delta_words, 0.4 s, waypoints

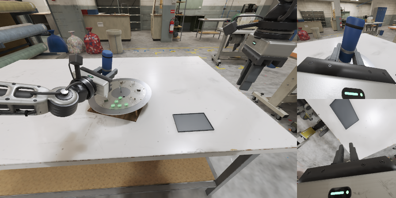R 274 174 294, 0 100 -1, 31 1 95, 18. L -150 193 428, 31 1 95, 92 26 -30, 34. Base. Head -4 38. Camera 392, 0 62 79, 100 0 0

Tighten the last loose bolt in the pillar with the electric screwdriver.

R right 0 tipaway 0 L left 37 up 2 near 22 tipnear 4 cw 3 tipright 13 close 34 B500500500
